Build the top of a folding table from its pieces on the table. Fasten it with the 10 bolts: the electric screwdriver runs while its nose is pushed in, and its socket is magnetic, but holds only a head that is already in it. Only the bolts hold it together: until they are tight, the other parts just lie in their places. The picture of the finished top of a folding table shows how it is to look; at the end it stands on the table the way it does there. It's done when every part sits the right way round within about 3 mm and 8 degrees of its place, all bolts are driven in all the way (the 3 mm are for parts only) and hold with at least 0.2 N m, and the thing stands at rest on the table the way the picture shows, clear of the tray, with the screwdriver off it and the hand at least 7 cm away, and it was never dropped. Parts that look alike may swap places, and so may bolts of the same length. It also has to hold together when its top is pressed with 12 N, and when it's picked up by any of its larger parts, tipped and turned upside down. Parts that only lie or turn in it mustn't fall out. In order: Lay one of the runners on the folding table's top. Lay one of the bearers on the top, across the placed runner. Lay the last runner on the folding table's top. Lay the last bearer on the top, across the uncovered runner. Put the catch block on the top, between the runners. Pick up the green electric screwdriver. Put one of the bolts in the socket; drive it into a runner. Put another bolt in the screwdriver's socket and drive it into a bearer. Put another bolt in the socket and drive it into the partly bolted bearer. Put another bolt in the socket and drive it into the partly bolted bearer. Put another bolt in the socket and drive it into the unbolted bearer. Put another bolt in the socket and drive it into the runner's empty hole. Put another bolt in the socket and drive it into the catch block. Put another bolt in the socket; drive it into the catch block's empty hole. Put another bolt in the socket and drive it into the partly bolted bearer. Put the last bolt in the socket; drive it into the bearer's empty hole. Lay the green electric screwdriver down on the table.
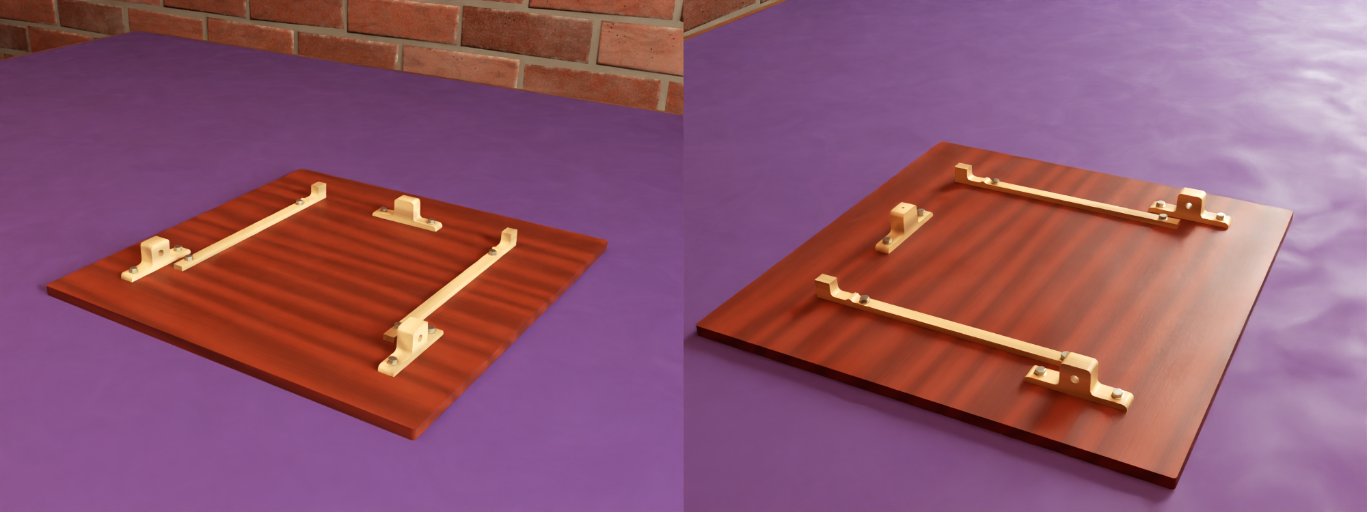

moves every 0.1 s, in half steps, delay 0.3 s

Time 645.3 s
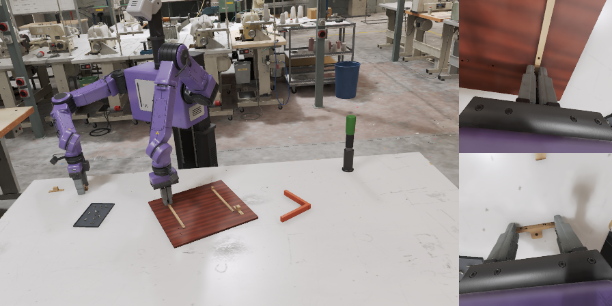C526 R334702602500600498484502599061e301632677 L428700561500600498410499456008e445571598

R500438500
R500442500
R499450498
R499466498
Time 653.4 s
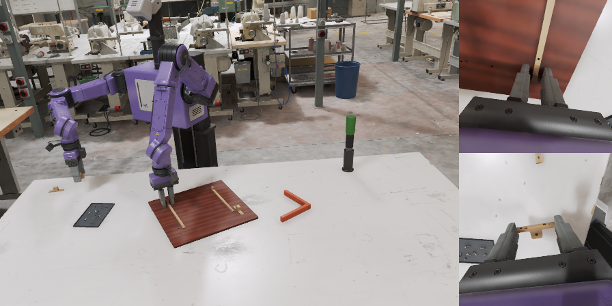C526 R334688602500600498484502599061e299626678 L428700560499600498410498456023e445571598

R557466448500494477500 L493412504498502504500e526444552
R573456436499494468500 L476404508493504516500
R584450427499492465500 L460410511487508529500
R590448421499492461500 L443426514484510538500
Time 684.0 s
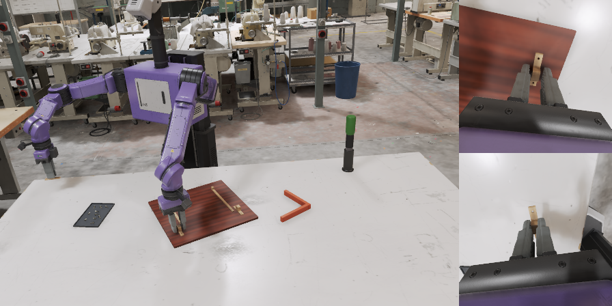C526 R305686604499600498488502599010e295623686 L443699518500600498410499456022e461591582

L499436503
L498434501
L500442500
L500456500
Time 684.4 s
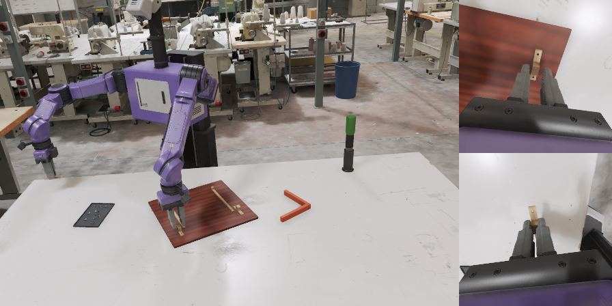C526 R305686604499600498488502599010e295623686 L443691518500600497410499456022e462586584

L501472502
hold
hold
hold
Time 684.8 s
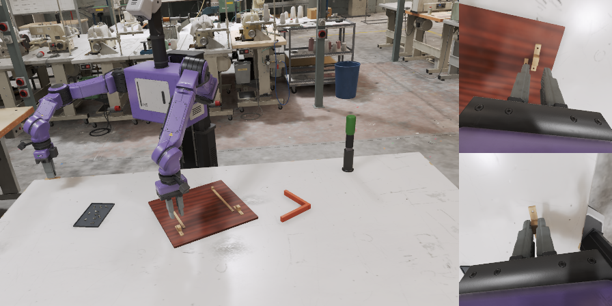C526 R305686604499600498488502599010e295623686 L443684518500600497410499456022e463582586

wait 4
R502500499 L503500501 B500500504
R508500490500498500500 L513500502500498500500 B500500512
R520500478500496500500 L534500502500494500500e511496507 B500500524
R533500463501492502500 L558500506500492500500 B500500536
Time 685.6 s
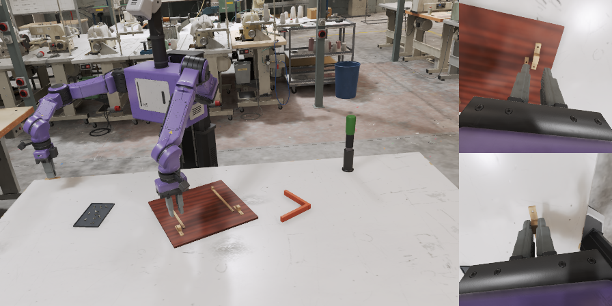C526 R305686604499600498488502599010e295623686 L444683519500600498410499456022e464582586

R546498453499488503500 L576500512500488500500 B500500547
R551498449499486503500 L583500519501488502500 B500500557
R553498453498486501500 L580500523500486500500 B500500565
R551500461500488500500 L571500527500488500500 B500500571
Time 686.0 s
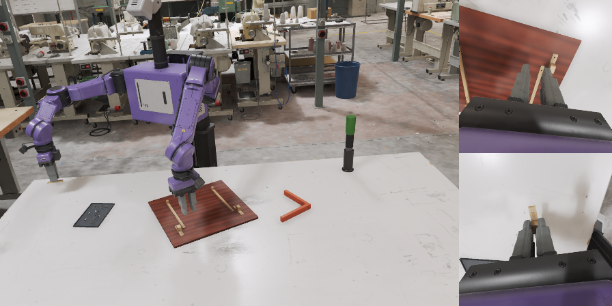C526 R315686592500600499478501598010e299624669 L462683522501600498415499447022e477581592

R547500469500490500500 L561500526500490500500 B500500576
R539500476500492500500 L549500526500492500500 B500500579
R534498483498492501500 L538500523500492500500 B500500581
R524498490 L527500521 B500500581
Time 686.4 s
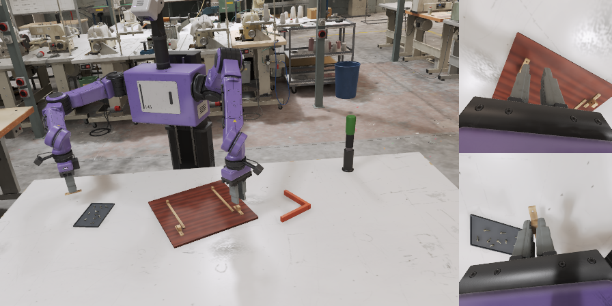C526 R346686568499600498453501588010e314623639 L506683538501600498432499427022e503578609

R516498495 B500500580
R503500498 L503498505 B500500577
R492500503499502498500 L492498495500502500500 B500500571
R479500504 L482498483500504500500 B500500564
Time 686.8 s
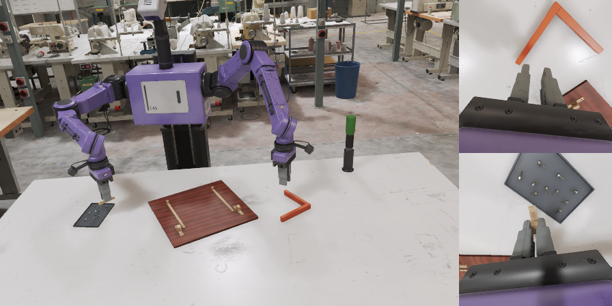C526 R384686552499600498431501572010e335623613 L547684566501600498454499411022e523578632

R465500505501506497500 L475498471500506500500 B500500555
R455500504502508499500 L467498459500508500500 B500500546
R446500503502510499500 L464498449500510500500 B500500536
R438500503500512500500 L459500441502512499500 B500500525
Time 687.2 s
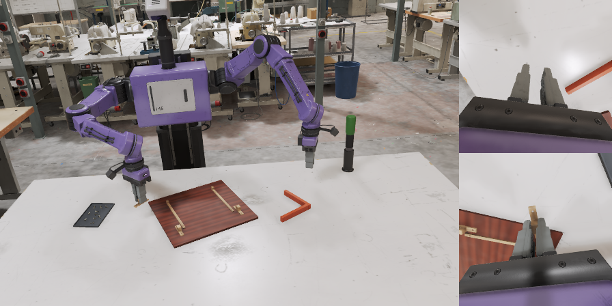C526 R413686547500600497418502557010e350623598 L569683593501600498472499404022e533578652

R431500503500512500500 L454500434500512500500 B500500513
R427500503500514500500 L450500430500514500500
R429500504500512500500 L452498434500512500500
R444500504501510502500 L460498447499510498500
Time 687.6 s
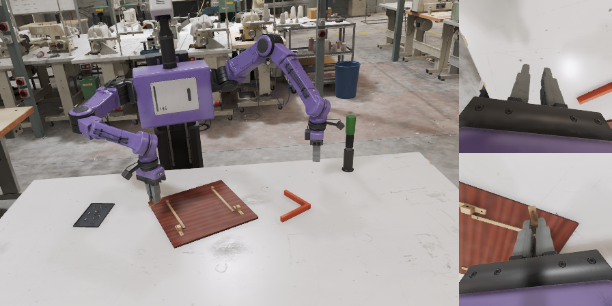C526 R420686547501600498416502554010e351623594 L574683599502600499476499403022e534580655

R463500504501508502500 L473500465
L487500482500504500500
hold
L499500498
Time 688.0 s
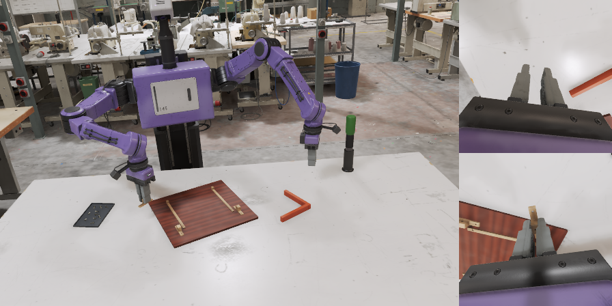C526 R410686547501600497419502559010e343623596 L567683590502600499471499404022e531582650

hold
hold
hold
hold
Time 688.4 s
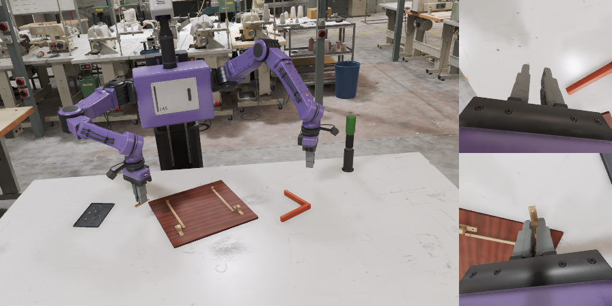C526 R408686547500600498420501560010e342623597 L566683588502600499469499405022e531582650

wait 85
R505498504499500498500 L497498499
R515494512497502495500 L486496497502498503500
R532490525494502490500 L471490492504494507500
R556484541490504480500 L457484487507492512500
R577480556489504474500 L440478483508488516500
R594476569484504467500 L426472480511486521500
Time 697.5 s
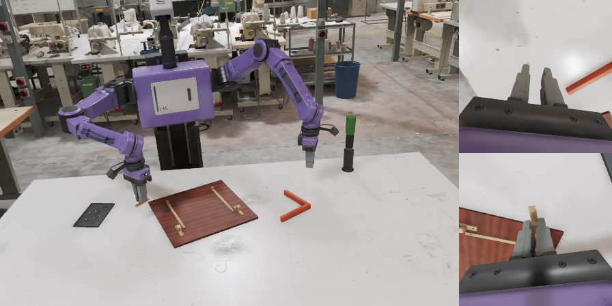C526 R410685549502600496421504561010e341623597 L564683588500600500470500405022e530582649

R604472577483506466500 L416468475512484523500
R606470580481506462500 L408468473514482527500
R607468582481506462500 L404468470514482527500
R608466583480506461500 L400466468515480528500
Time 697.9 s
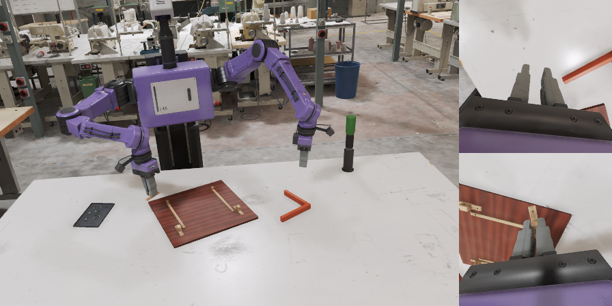C526 R421683556514598490423518561010e339626598 L556680585492600504476502403022e528582648

R609466585481506462500e513536499 L399462466515480528500
R610462587481506462500 L397462467515480528500
R608462586483506461500 L398464469513480529500
R607460584480506461500 L398464469513480529500
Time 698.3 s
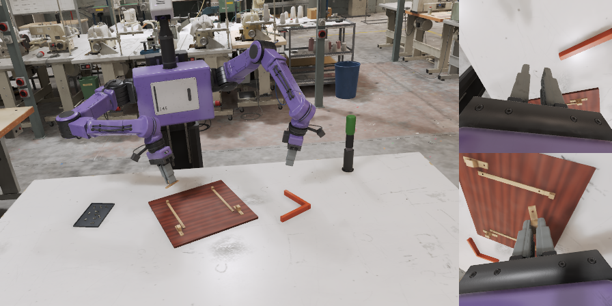C526 R438678569533592478431539561010e339630599 L541675581478597510485506401022e526584644

R604460584480506461500 L399464471515480528500
R605460586480506461500 L400462472515482528500
R605460586481506462500 L405460472514482527500
R606460583481504462500 L411464475513482525500
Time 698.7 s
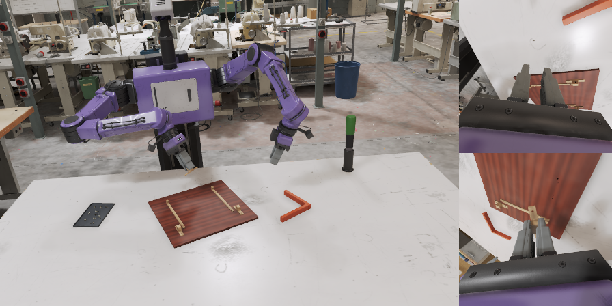C526 R455672582549581468443558558010e345635597 L525669576463592513495512401022e523586641

R600462577482504464500 L421468476512484523500e487510482
R587464568484504467500 L433474476510486520500
R571470557488504472500 L444478478509488518500
R551478544489504479500 L458484481506492513500
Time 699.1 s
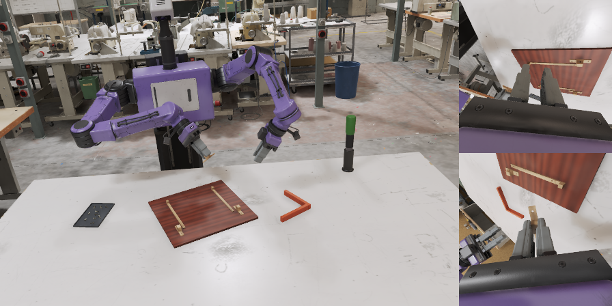C526 R472666594563566459458574553010e356639596 L511664572449585516503520402022e521588639

R533484531493502485500 L471488487504494510500
R519490519 L484494493
R508496509498500497500
hold
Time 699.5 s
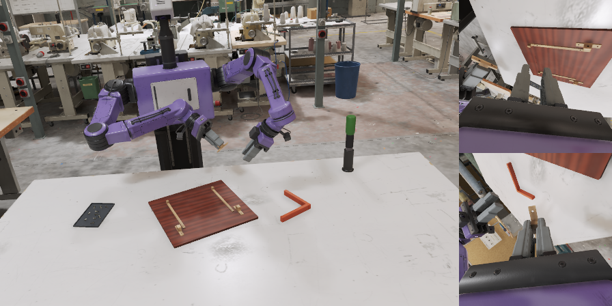C526 R483661603571552453471583548010e366642596 L502660568440579516507525403022e520590637

R501500502
hold
hold
hold
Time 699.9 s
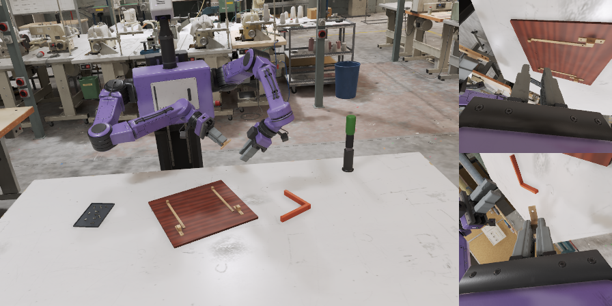C526 R484661605572550452473584547010e367642596 L501660568439578516507525403022e520590637

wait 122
L496498498499498503500
L492496491499492506500
L487494482498484508500
L483492473496476512500
L478486462494466518500
L477480448495458522500
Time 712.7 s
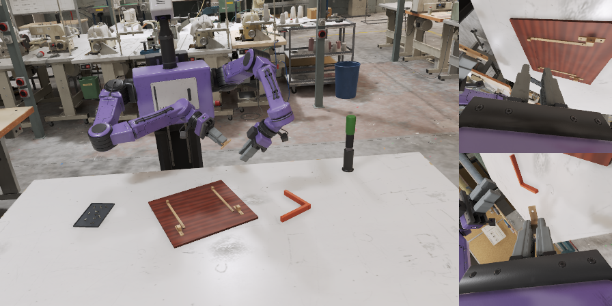C526 R484661605572551452473584547010e367642596 L500660567438577514509525404022e520590637

L479474435496448528500
L481468424497438533500
L489462415498430539500
L503454406499420543500
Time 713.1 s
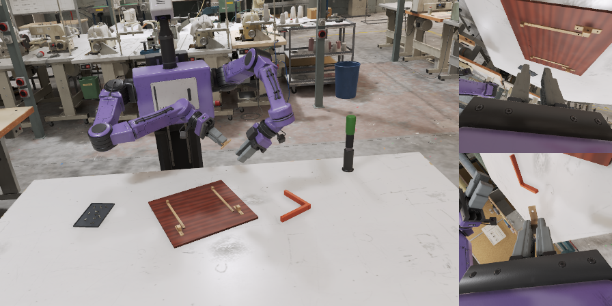C526 R484661605572550452473584547010e367642596 L496657560428570498526524407022e522590638

L520450400503412547500
L540450398508406551500
L562452398513400555500
L586460404518394559500
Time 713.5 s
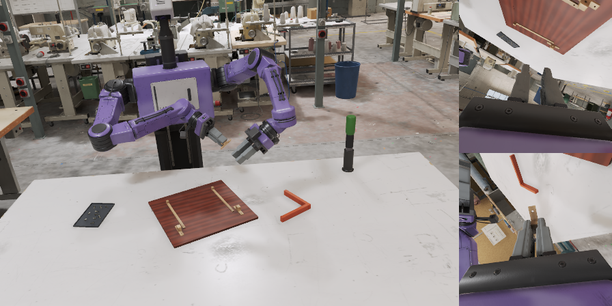C526 R484661605572551452473584547010e367642596 L495652548422556472551531420022e526590641

L610472415526390564500
L629490431532386570500
L643510454538386573500
L650534480545384573500e544508541
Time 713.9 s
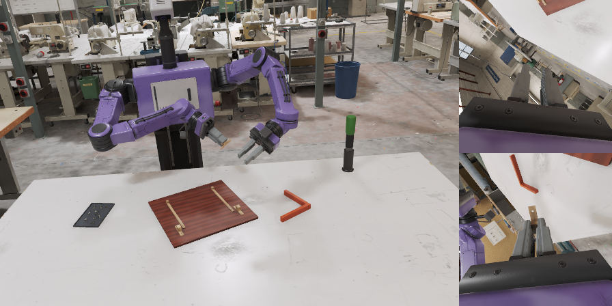C526 R484661605572551452473584547010e367642596 L503645533433538436572554457022e531591644

L652552507550388573500
L655562533551392567500
L657560556551400555500e547516553
L656552577552410543500e550518558
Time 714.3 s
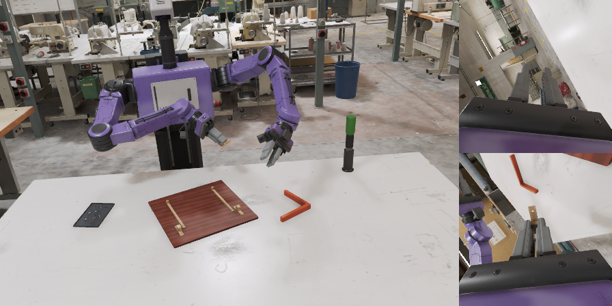C526 R484661605572551452473584547010e367642596 L524646525467534412555583512022e537591650

Re499508503 L651538595553426533500e549518564
L642526612556440529500e547520568
L631516628555452532500e545524573
L633502641550458539500e546530582
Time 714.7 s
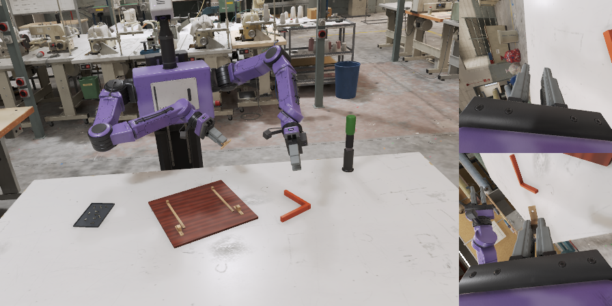C526 R484661605572551452473584547010e367642596 L548654532502553415512584553022e545594659

L651484660541456550500e549540594
L678468681528450560500e548550607
L692464703516446568500
L686470719508448573500e533566618
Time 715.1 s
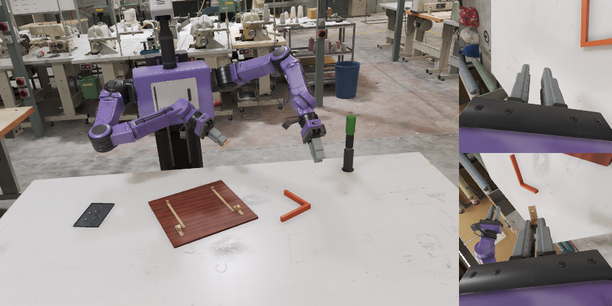C526 R484661605572551452473584547010e367643596 L570656551511575435481566573022e553598671

L661478725497452575500
L633488726490458575500
L606494719483462572500
L579496707478468568500
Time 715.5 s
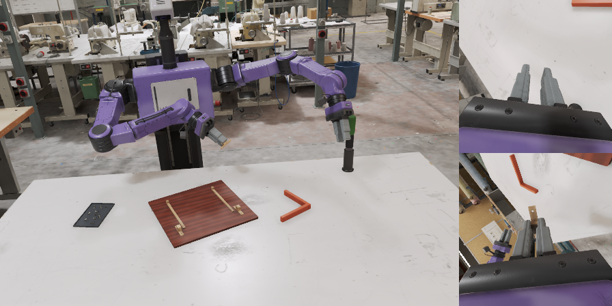C526 R485661605572551452473584547010e367643596 L598651581500583444441545567022e559608689

L560504696475474562500
L545504675473478555500
L529504654473482547500
L517502630473484540500
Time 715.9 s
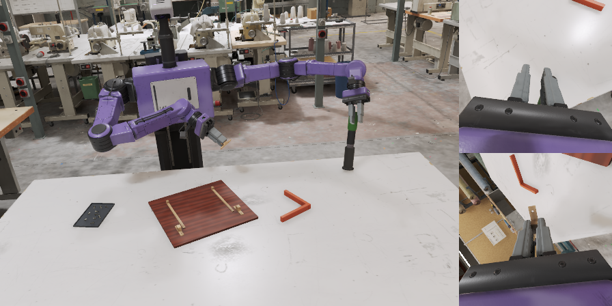C526 R484661605572551452473584547010e367643596 L616649618480572434414520548022e559617705

L511502609476486534500
L508502585481490526500
L505502561486492518500
L503500538
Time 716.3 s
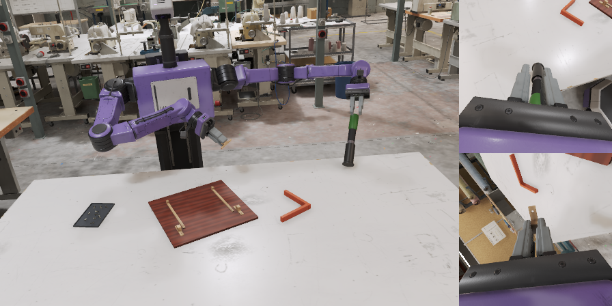C526 R485661605572551452473584547010e367643596 L620649638472558423408507538022e557625713

L500500519
hold
hold
hold
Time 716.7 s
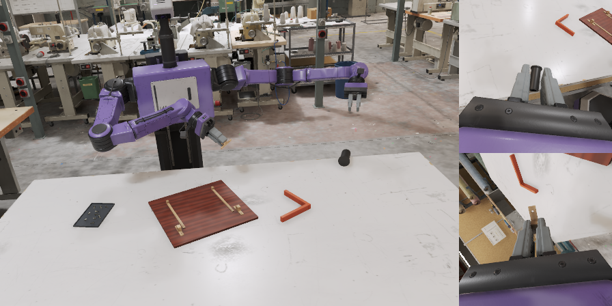C526 R485661605572551452473584547010e367643596 L621649647470549418406500534022e556628716

hold
hold
hold
hold
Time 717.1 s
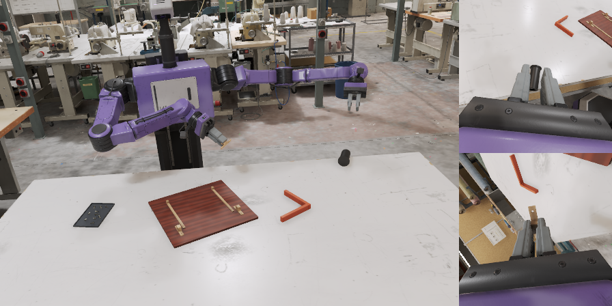C526 R485661605572551452473584547010e367643596 L621649648470548418406500534022e556628716

hold
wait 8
R499500498498498501500 L497504495500498500506
R496502498497492502500 L491514485500492500500
R493506493492484505500 L478528469500482500513e476544545
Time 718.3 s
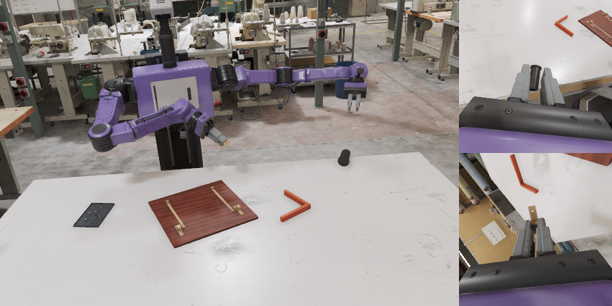C526 R484661605572551452473584547010e367643596 L621649648470548418406500534022e556628716

R488510491489474509500 L462546451500472500500
R485512488486466511500 L450558435500464500514
R482514486483460515500 L443566423500458500500
R481514484482456516500 L446564416497460499506
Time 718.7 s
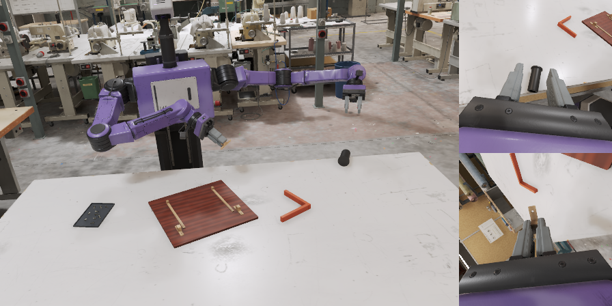C526 R484662604574551455467585542010e364642596 L618653644476549416404500527041e553633721

R481516484480454517500 L453554416497466499500
R481516484482452516500 L465540418496476500500
R482514486482452516500 L479530421498484501500
R482514486481454514500 L491522428
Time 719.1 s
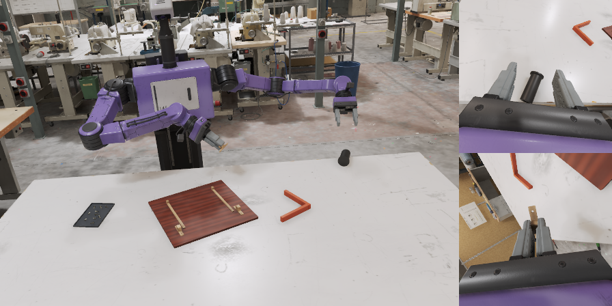C526 R480665602578554469451584522010e356639596 L610664630496549413400500505061e546645729

R481514484479454515500 L496514441
R481516484479454515500 L500508458500498500504
R481516484480454517500
R481516484482454516500
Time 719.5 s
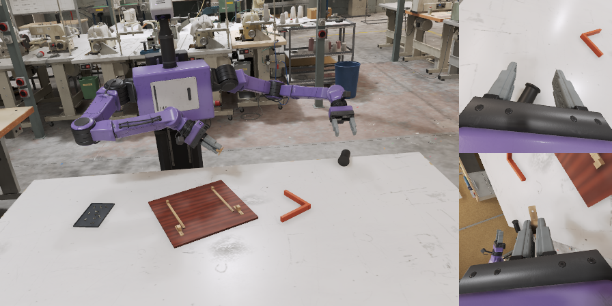C526 R477667599579558481441581503010e351633596 L608668620500548413400499500061e546647726

R481516484482454516500 L501500497499500498497
R481516484480454517500
R479516485480454517500
R478516483480454517500e505484497 L500500500500500500500
